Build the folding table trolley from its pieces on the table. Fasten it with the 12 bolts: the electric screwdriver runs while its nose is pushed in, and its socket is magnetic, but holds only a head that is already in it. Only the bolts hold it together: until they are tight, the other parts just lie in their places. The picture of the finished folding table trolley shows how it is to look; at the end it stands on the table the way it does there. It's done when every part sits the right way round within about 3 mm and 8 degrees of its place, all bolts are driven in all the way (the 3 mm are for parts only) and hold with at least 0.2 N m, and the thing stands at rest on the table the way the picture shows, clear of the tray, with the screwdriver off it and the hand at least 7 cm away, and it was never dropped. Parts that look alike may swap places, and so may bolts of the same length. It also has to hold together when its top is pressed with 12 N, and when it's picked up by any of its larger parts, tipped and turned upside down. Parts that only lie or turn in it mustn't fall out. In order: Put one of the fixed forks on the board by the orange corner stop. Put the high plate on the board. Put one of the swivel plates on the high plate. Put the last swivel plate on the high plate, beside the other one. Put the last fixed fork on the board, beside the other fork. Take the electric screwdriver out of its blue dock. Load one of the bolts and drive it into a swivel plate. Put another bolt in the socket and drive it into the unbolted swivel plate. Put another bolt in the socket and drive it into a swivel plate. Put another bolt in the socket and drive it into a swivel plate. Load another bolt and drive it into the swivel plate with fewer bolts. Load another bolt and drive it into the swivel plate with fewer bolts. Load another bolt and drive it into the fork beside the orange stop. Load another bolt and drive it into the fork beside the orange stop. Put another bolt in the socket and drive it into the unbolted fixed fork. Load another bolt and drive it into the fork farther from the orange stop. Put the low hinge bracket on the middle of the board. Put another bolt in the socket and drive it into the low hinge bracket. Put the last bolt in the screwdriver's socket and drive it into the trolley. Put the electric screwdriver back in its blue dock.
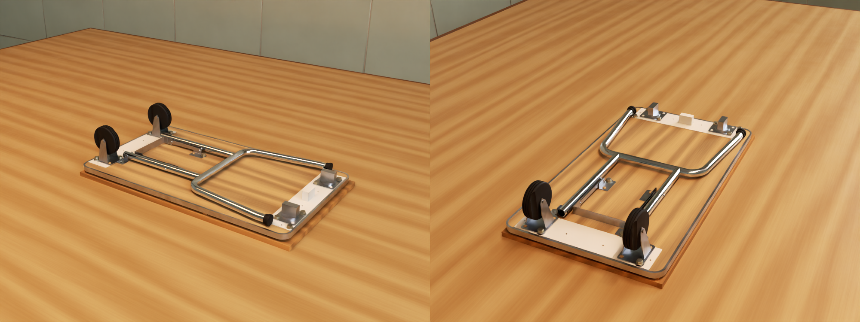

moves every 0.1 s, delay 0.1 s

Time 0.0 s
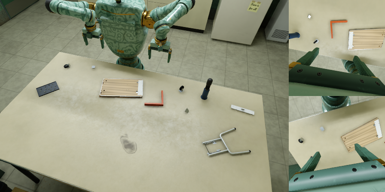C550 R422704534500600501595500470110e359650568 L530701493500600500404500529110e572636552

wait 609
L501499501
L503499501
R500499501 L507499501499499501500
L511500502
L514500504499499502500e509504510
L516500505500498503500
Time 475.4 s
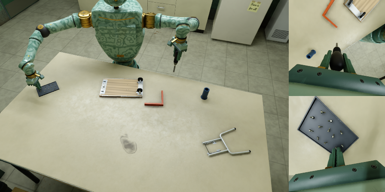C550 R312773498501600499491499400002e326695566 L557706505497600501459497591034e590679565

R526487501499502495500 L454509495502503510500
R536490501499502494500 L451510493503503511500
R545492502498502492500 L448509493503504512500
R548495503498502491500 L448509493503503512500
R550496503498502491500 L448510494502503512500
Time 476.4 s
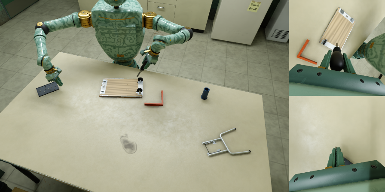C550 R357766500527596491483495402002e324693572 L503717498459590513476476594034e577685542

R552496502498502490500 L448506495502503512500
R553494503498502490500 L452507495502503511500
R552491502498502490500e503501490 L459508495501502510500
R552492502498502490500 L469506497501501508500e486511489
R552493501498502490500 L479503498501501506500
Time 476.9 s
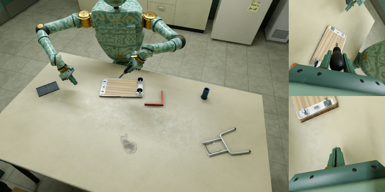C550 R385763501543590487479496402002e325695568 L479722495444581518487469594034e565693531

R550494502498502491500 L489498500
R550495505498502491500 L496499501
R550495504498502490500
R550496502498502490500
R551495500498502490500
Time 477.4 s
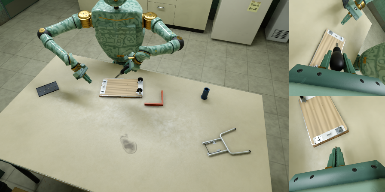C550 R412760502556581482474497403002e329699560 L474722495441579519488469594034e562695529

R551492500499502490500
R551492501499502490500
R550493502498501490500
R546495503498501491500e519512481
R541495502498502492500
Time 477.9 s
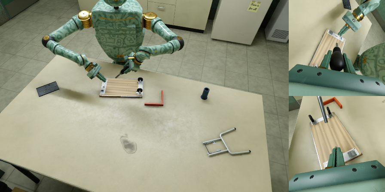C550 R439757503569569479471500404002e338706549 L474722495441579519488468594034e562695529

R532496501499501494500
R521496500499501496500
R510497500
R504499501
R501499501500500499500
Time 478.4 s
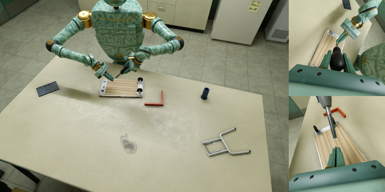C550 R451756503573564477469500405002e345710543 L474722495441579519488468594034e562695529

hold
hold
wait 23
L498501502
L495504504
L493507506
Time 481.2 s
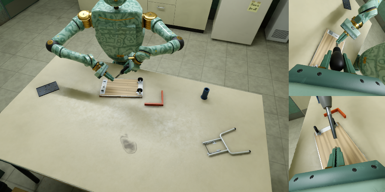C550 R451756503574563477469501405002e345710543 L474723495441578519488468594034e562695529

L493508507
L494506506
L496504504
L497503503
L497503502
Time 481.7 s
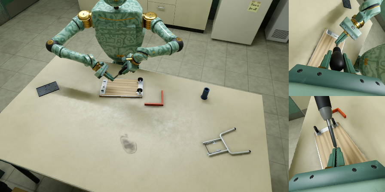C550 R451756503574563477469501405002e345710543 L471727497441579519488468594034e561697529

L497503502
L497504502
R501498500 L497504502
L497505502
L497505502
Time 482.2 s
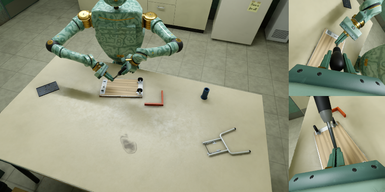C550 R451756503573564477469501405002e345711544 L470728498441578519488469594034e561698528

hold
L498503501
hold
R502495500499499499496
L499503501
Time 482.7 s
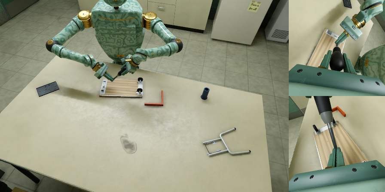C550 R451757503573564477469501405002e345711544 L469729498441579519488468594034e560699528

hold
hold
L498502502
R502496500499500499508 L499502502500500501500
hold
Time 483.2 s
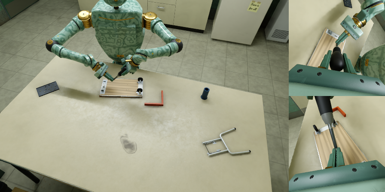C550 R451756503573564477470501405001e345710543 L470730497441579519488469594034e560699528

R503497500499500499508
L500500501
L502496500
L501496500
hold
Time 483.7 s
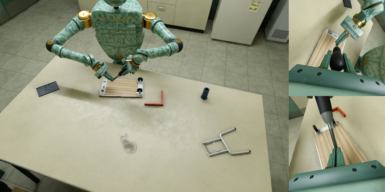C550 R451756503573564477469500405002e345710543 L470729497441578519488468594034e561699529

hold
R500499501
hold
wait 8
R501499501500500499514
R501499501500500499510
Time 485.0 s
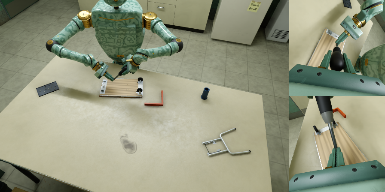C550 R451756503574564477469500405002e345710543 L470729497441578519488468594034e561699529

R500499500500500500500
hold
hold
R500500501
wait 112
L501498500
L503496500
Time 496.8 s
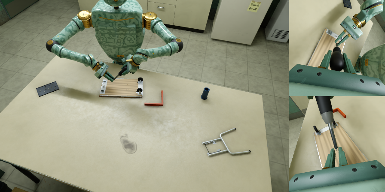C550 R451756503574563477469501405012e345711543 L470729497441578519488468594034e561699529

R499498500 L504492499499500500500
R496497500 L504490498499501499500
R492494501501500500500 L499491497497503497500
R488492502502501501503 L491494496495505494500
R481493502504504502500 L481498495493507491500
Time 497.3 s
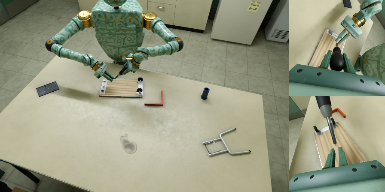C550 R450754503574563477469501405012e344709544 L472726496443580518489471595034e560696528

R474495502506506502497 L473502495491509489500
R468498501509508503500 L469504494490510489500
R465502500512510504497 L469505493490510488500
R463504499513511505500 L470505492491510488500
R462505498513511505500e488487513 L470504493492510488500
